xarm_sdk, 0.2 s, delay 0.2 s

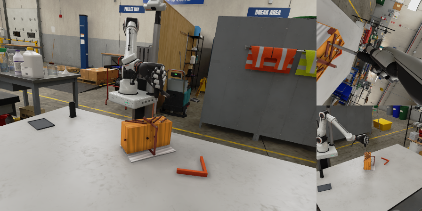R 461 563 319, 68 65 -33, -69 72 1, 0, tips 92 136 113, 31 50 89, 8 51 78, -17 52 68, -42 62 70. Base. Camera 1173 1024 503, -81 -51 -30, -56 82 10
arm.set_servo_cartesian([460.6, 563.2, 319.3, 179.1, 70.7, -137.2])
arm.set_gripper_position(0)
arm.move_thumb(91.5, 135.9, 113.2)
arm.move_index(31.0, 49.7, 88.8)
arm.move_middle(8.1, 50.7, 78.2)
arm.move_ring(-17.4, 51.9, 67.7)
arm.move_little(-41.8, 62.1, 70.4)
base.move(0.0, 0.0, 0.0)

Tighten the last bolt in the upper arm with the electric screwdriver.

arm.set_servo_cartesian([459.8, 565.6, 309.2, 179.0, 70.3, -137.2])
arm.set_gripper_position(3)
arm.move_thumb(90.9, 135.3, 113.4)
arm.move_index(31.1, 50.5, 86.6)
arm.move_middle(7.7, 53.8, 78.9)
arm.move_ring(-17.5, 54.0, 65.7)
arm.move_little(-41.9, 63.0, 69.9)
base.move(0.0, 0.1, 0.0)
